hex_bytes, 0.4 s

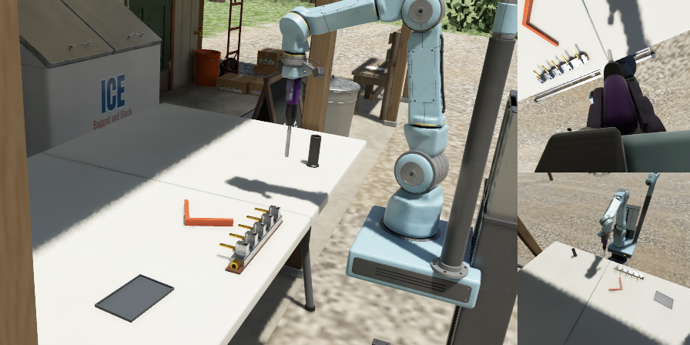R 121 377 1601, 0 100 0, 54 0 84, 32. Base. Camera 720, 3 36 93, 100 -9 0

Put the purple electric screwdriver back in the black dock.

919C8C80E800800800FFF800800800
